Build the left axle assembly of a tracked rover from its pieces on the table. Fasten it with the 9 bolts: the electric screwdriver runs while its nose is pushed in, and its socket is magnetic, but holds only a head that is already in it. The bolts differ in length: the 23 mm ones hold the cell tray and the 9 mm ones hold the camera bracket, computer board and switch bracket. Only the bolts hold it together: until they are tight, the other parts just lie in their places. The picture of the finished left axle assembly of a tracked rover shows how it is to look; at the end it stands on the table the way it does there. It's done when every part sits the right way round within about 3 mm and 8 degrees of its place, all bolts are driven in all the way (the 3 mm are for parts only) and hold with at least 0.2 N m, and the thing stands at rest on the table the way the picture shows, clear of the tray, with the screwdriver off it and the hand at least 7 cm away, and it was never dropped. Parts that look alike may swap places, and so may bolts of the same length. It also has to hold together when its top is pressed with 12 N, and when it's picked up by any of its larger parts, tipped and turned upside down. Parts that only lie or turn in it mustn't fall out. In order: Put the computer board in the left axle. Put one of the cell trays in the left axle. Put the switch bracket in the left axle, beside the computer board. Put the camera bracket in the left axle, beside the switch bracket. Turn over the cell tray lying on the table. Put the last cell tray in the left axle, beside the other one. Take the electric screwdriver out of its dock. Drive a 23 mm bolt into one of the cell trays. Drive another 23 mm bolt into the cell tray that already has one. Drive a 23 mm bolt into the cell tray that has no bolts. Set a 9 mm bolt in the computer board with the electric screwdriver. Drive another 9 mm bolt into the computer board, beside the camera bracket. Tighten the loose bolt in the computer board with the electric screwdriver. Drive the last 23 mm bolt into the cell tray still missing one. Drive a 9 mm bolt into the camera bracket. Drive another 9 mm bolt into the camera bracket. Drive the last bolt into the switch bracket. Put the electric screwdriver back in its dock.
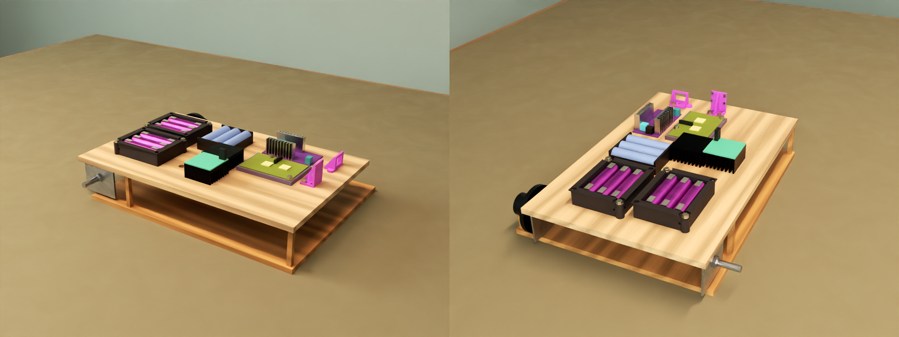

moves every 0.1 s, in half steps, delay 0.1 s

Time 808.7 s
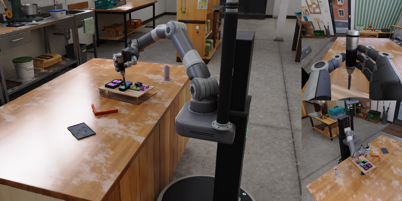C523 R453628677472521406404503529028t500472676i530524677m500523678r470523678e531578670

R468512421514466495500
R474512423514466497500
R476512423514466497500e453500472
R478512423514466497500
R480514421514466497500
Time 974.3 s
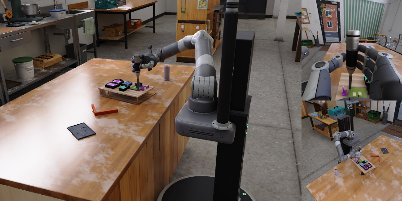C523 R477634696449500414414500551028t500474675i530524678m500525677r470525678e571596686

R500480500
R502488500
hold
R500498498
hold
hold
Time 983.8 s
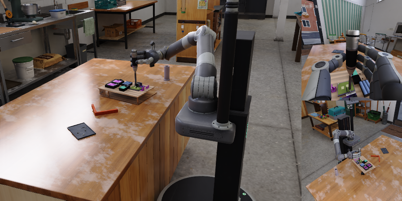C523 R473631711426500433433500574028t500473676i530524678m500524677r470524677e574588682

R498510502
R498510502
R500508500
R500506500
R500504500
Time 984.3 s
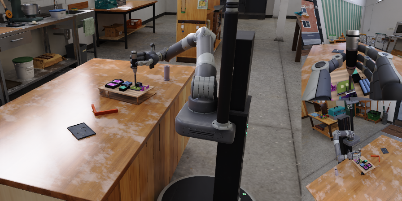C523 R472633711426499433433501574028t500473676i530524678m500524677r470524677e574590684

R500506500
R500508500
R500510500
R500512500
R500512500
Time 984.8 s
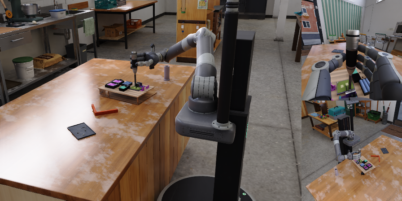C523 R472634711426499433433501574028t500473676i530524678m500524677r470524677e574591684

hold
R500510500
hold
hold
R502506498
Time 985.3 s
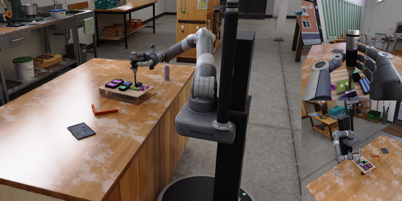C523 R472635711426499433433501574028t500473676i530524678m500524677r470524677e574592684

hold
R502508500
R500508502500500500500
hold
hold
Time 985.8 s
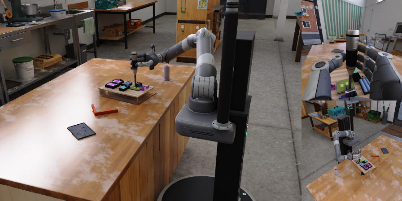C523 R472635711426498433433501574028t500473676i530524678m500524677r470524677e574592684

hold
R500508500
hold
Rr500486496
hold
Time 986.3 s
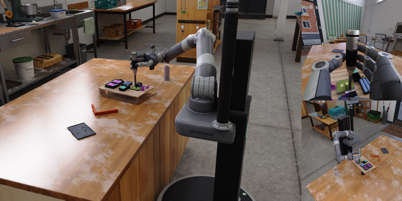C523 R472635711426498433433501574028t500473676i530524678m500524677r470524677e574592684

hold
hold
Ri500484494
hold
hold
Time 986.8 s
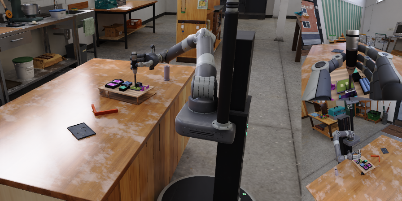C523 R472635711426498433433501574028t500473676i530524678m500524677r470524677e574592684

hold
R500508500i500482494r500484495
Ri500483494
Rr500485495
hold
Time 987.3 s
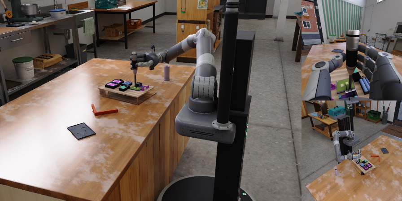C523 R472635711426498433433501574028t500473676i530524678m500524677r470524678e574592684

hold
R500504500
R500500500
R500494500
R500488498
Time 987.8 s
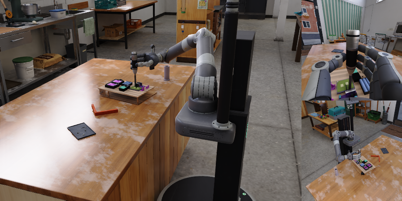C523 R472635711426499433433501574028t500473676i530524678m500524677r470524678e574592684

R500484498
R498478498
R500482500
R500490500
hold
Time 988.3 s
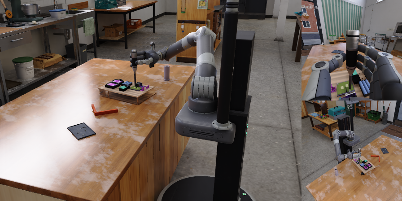C523 R472631711426499433433501574028t500473676i530524678m500524677r470524678e574590683

hold
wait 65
Rr500484494
hold
hold
hold
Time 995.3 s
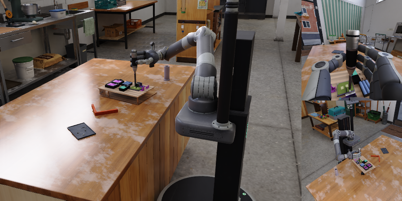C523 R472631711426499433433501574028t500473676i530524678m500524677r470524677e574590683

Rm500487496r500485495
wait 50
R500496500
R500494500
R500486498
R498476494
R489474483500496500500
R480482465500490500500
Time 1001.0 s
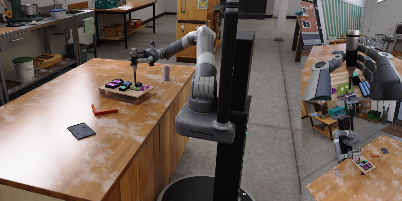C523 R472628711426499433433501574028t500473676i530524678m500524677r470524678e574588682

R467494446500486500500
R456504428500482500500
R452510418500478500500
R452512416500478500500
R452514416500478500500
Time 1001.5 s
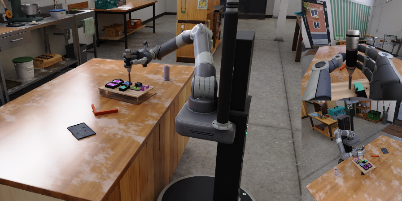C523 R463627695437499423423501563028t500473676i530524678m500524677r470524678e567586682

R452514414500478500500
R450514414502478500500
R450514414502478500500i500484495
R450516416500478500500
R452516418500478500500
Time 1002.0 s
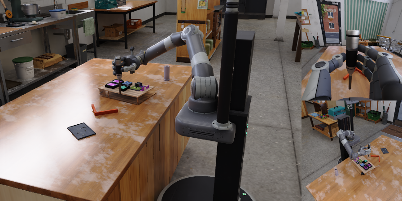C523 R449632671454499411411501546028t500473676i530524678m500524677r470524678e554587682

R452514418500480500500
R452514414500480500500
R450514414500478500500
R448514414502478500500
R448514414502480500500
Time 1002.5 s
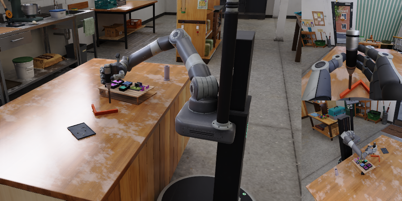C523 R436636647474499403403501526028t500473676i530524678m500524677r470524678e537593682

R448514412500480500500
R448514412500480500500
R450514414500478500500
R452510416500478500500
R452512416500480500500
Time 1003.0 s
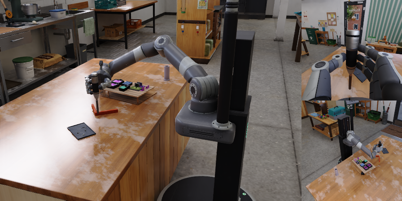C523 R422641623495499400400501505028t500473676i530524678m500524677r470524678e515601676

R454512420500482500500
R456512426500484500500
R467510444500488500500
R480506465500492500500
R491502484
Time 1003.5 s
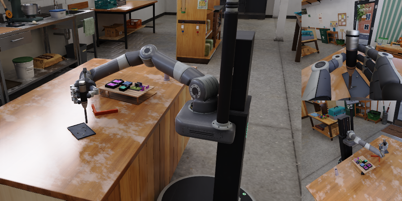C523 R410644602513500401401501487027t500473676i530524678m500524677r470524678e495611664

hold
hold
hold
hold
hold
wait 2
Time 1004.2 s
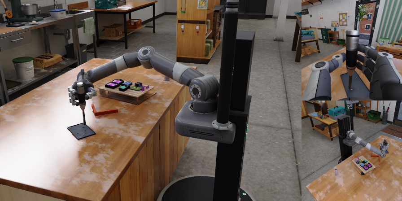C523 R409645600514500401401501486027t500473676i530524678m500524677r470524678e493613663

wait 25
R502500500
R502506500
R500512500
R500512500
R500508500
R500506502
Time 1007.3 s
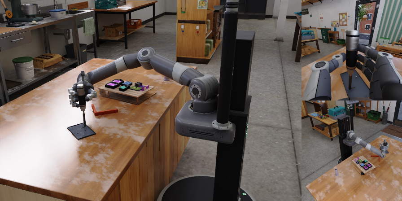C523 R409647600514499401401501486027t500473676i530524678m500524677r470524678e493614663

R496504506502502500500
R492504510
R487504513500504500500
R483504513500506500500
R481502517500506502500
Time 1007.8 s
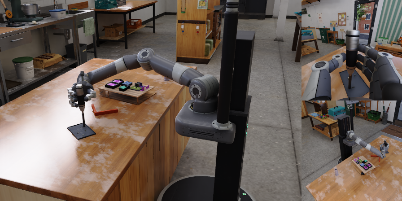C523 R407648603512499401401501488027t500473676i530524678m500524677r470524678e492615663

R481502517502506502500
R481502517502506500500
R483502515500506500500
R487502513500506500500
R490500508
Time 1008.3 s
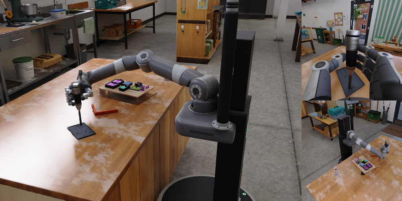C523 R402648607507499400400501493027t500473676i530524678m500524677r470524678e491618662

R494496504502504502500
R498494500
R502488500
R500482500
R500482496502498500500
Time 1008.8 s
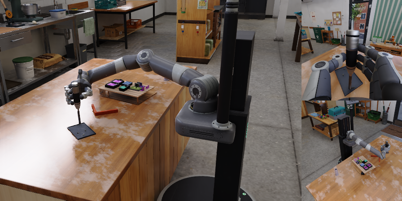C523 R401647608505500400400501495027t500473676i530524678m500524677r470524678e492617663

R502490490506494502500
R505496482514490503500
R507496474524486505500
R510498465528484509500
R512502463530482509500
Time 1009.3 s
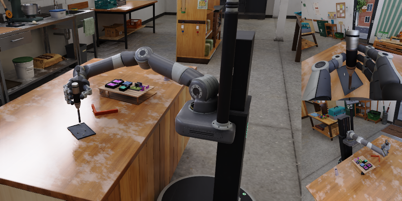C523 R402645603513515402401499487027t500473676i530524678m500524677r470524678e490612658

R516504467531482511500
R521504469529480513500
R525506473527478513500
R527508475525476513500
R529508483521474515500
